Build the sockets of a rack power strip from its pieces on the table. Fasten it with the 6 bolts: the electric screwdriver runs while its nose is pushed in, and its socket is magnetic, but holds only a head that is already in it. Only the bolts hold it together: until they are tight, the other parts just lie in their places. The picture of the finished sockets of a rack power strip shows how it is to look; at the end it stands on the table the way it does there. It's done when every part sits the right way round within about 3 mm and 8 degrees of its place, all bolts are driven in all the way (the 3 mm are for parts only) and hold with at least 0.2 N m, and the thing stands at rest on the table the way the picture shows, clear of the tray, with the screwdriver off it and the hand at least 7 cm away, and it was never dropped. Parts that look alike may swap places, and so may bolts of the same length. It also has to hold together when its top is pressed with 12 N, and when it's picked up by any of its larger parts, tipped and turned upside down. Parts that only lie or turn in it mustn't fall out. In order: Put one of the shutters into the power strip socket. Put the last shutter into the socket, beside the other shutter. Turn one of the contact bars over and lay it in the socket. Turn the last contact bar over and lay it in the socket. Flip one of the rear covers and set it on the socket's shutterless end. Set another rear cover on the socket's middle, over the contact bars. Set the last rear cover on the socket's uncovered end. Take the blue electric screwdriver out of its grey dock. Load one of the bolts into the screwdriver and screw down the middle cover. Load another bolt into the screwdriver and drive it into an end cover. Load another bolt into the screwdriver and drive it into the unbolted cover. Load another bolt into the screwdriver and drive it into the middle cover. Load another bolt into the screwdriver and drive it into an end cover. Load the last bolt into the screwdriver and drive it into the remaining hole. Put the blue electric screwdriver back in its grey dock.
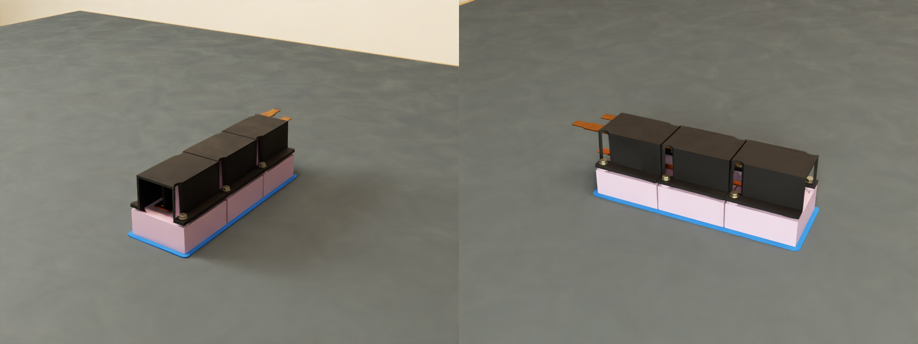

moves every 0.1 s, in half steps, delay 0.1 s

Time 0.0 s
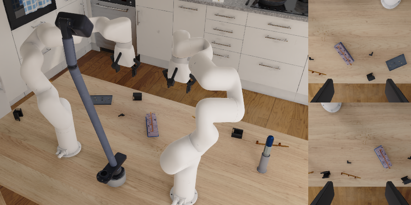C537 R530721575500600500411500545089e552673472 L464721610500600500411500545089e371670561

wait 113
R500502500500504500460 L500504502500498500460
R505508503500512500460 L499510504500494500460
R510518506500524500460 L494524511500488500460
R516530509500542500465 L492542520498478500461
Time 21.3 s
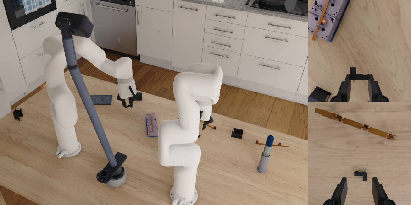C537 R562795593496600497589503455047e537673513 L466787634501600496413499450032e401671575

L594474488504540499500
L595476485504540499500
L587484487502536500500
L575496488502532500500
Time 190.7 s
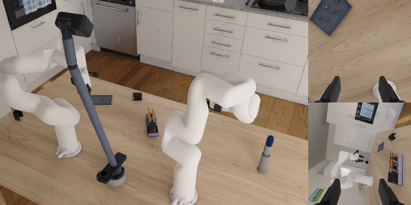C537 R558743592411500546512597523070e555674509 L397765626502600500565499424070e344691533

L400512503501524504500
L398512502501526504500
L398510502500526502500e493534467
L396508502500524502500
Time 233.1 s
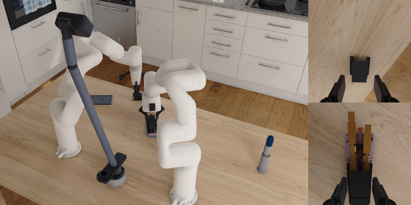C537 R497793610501600499600499510048e526677523 L472794680500600500495500600054e424688597

R500444500 L500542500498506500500
R500452502 L502526502500504500500
R500464502 L502516500
R500482500 L502510498
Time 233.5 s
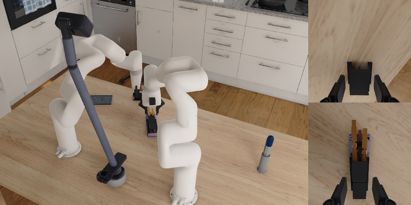C537 R497782610500600500600500510048e527675519 L472802680500600500499500600054e426690599

R500492500
hold
hold
L500498502500500500460
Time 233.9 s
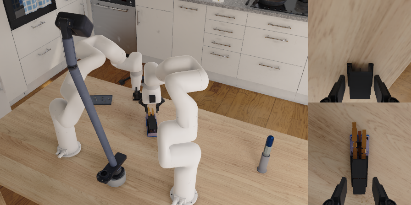C537 R497781610501600499600499510048e527675519 L473803680500600500499500600054e426690599

L500500502500500500460
L500500500500500500460
L500502498500500500460
L500500500500500500460
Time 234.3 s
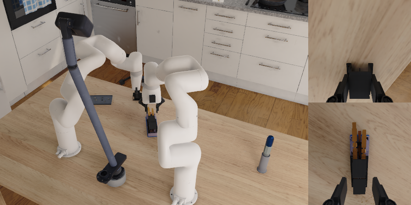C537 R497781610501600499600499510048e527675519 L473803680500600500499500600037e426690599

hold
hold
hold
hold
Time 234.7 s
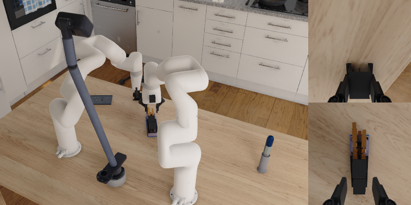C537 R497781610501600499600499510048e527675519 L473803680500600500499500600037e426691599

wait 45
R503498497500502500500 L500496500
R512496491500510500500 L500490498
R529490483500522500500 L500478500
R549484473500536500500 L498462502
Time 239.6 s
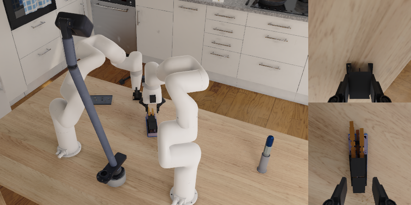C537 R499780608501600499600499502048e528674516 L473801679500600500499500600037e426690599

R566478463500550500500 L500448500500504500500
R576474455500560500500 L504442489500510500500
R583472449500566500500 L512450469500522500500
R587468450500566500500 L520462453500536500500
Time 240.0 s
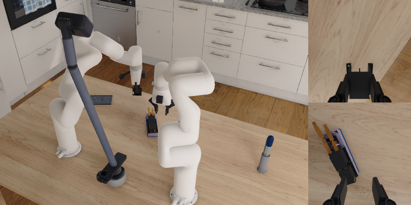C537 R515775599500600500592500462048e532670504 L473790677500600500507500600037e422685595

R591470447500568498500 L529468434500550500500
R591472447500568498500 L534474421498560500500
R586476446498566500500 L537476416498566500500
R587480448498566500500 L536478414500568502500
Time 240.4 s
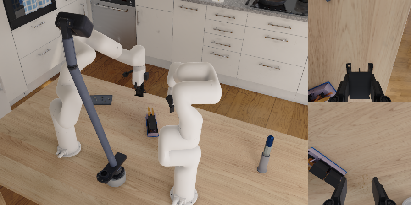C537 R533769588501600500564499423048e534668489 L480784662500600500546500589037e417679588

R589478448500568500500 L535480408500570500500
R589474450500568498500e504504446 L539478407500570500500
R587470450500568498500 L538480410498568500500
R583474449498566500500 L539482409498568500500
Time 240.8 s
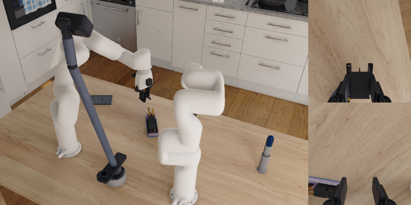C537 R551764578501600500519500402048e535669477 L488780643500600500584500555037e413675581

R587472448500568500500 L536486414500566500500
R585470449500566500500 L532498423500560500500
R581468449500564498500 L523514446500544500500
R585468447498566498500 L513538466498526500500
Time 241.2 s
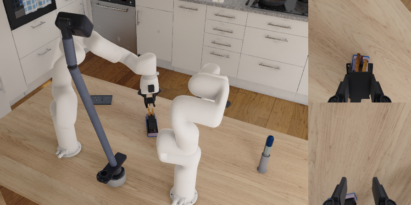C537 R569757567500600500471500404048e531671470 L495779627500600500599500515037e411674577

R587468448498568498500 L505550485500512500500
R587470450500568500500 L503542493
R585472451500566500500 L503524497
R586472446500568500500
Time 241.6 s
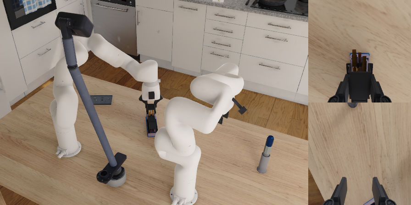C537 R587751556500600500429500430048e528672469 L496787625500600500600500510037e415675579

R586472446500568498500
R587472448500566498500e504496518 L500498502
R587472448498566500500
R590470443498568500500
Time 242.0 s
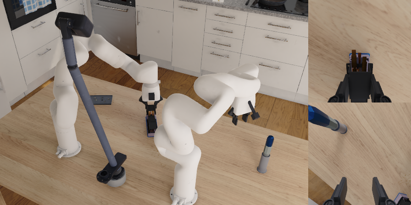C537 R606745545500600500404500473048e528671473 L495788625500600500600500510037e415675579

R588470446500566500500
R590472445500568498500
R585476451500564498500
R578482454500560500500
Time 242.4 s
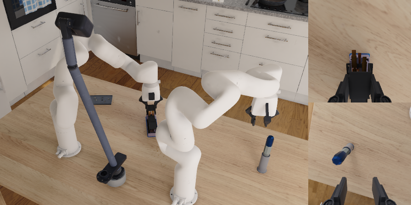C537 R624739534500600500402500520048e532669480 L495788625500600500600500510037e415675579

R565498459500550500500
R538528475500530500500
R518546488500514500500
R507546494
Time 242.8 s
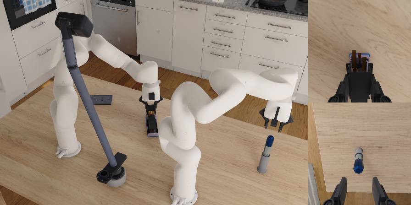C537 R633744528499600500411499545048e537669485 L495788625500600500600500510037e415675579

R504526499500500498500
hold
hold
hold
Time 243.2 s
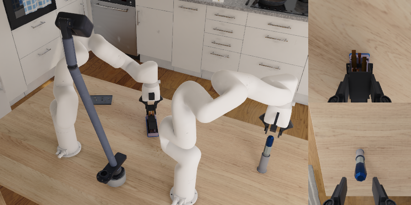C537 R634747527500600500411500545048e537669485 L496788625500600500600500510037e415675579

hold
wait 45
L498500500500502500500
L498502500
L498510500
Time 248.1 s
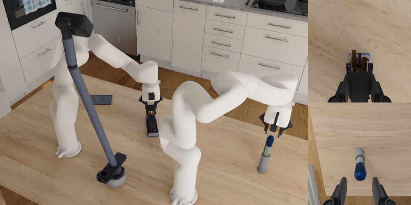C537 R634747528500600500411500545048e537669485 L495788625500600500600500509037e415675579

L500518498
L500526498
L502526498
L501522496
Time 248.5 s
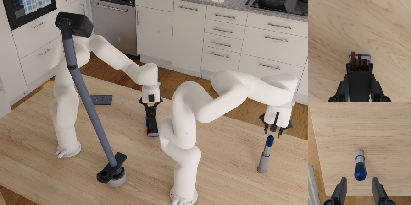C537 R634747528500600500411500545048e537669485 L495792625500600500600500509037e417677580

L501512496
L502506498
hold
hold
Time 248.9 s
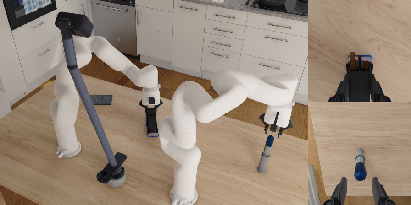C537 R634747528500600500411500545048e537669485 L495794624500600500600500509037e418677580

hold
hold
hold
hold
hold
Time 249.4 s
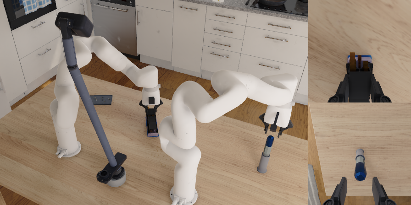C537 R634747528500600500411500545048e537669485 L496794625500600500600500509037e418677580

hold
hold
hold
hold
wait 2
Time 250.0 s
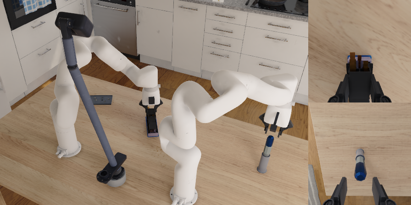C537 R634747528500600500411500545048e537669485 L496794625500600500600500509037e418677580

hold
hold
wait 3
L500500502
hold
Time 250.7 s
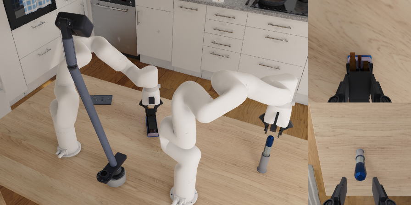C537 R634747528500600500411500545048e537669485 L496794625500600500600500509037e418677580

hold
hold
hold
hold
hold
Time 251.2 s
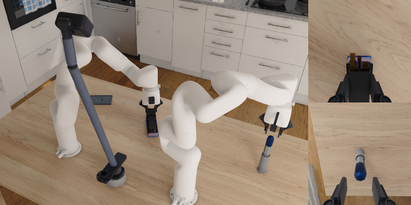C537 R634747528500600500411500545048e537669485 L496794625500600500600500509037e418677580

hold
hold
hold
hold
hold
hold
hold
hold
hold
hold
hold
hold
L498500498
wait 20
L500498502
hold
hold
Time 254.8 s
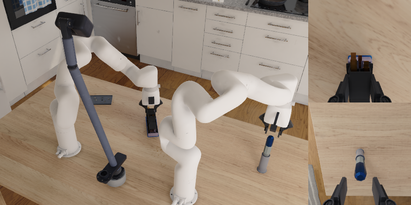C537 R634747528500600500411500545048e537669485 L495794625500600500600500509037e418677580

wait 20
L500502500
hold
hold
hold
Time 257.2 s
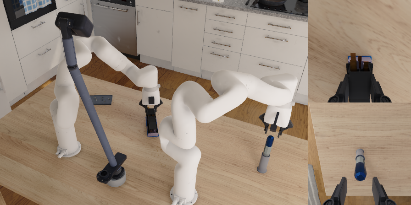C537 R634747528500600500411500545048e537669485 L495794625500600500600500509037e418677580

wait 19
L500502500
L500506500
hold
L500502500
hold
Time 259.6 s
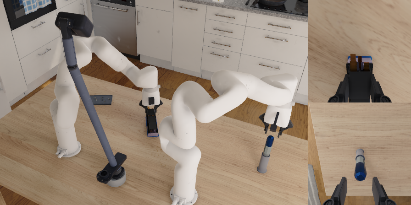C537 R634747528500600500411500545048e537669485 L495795625500600500600500509037e418677580

hold
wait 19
L502506500
L502510500
L500510498
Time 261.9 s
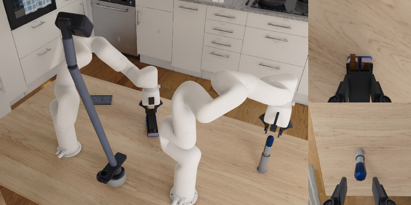C537 R634747528500600500411500545048e537669485 L496796625500600500600500509037e419678581

hold
hold
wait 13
L498502498500500500500
hold
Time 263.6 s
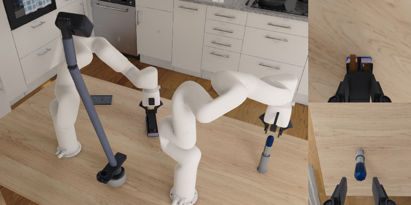C537 R634747528500600500411500545048e537669485 L496796625501600500600499509037e419678581

hold
hold
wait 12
L500502500500500500514
L500502500500500500511
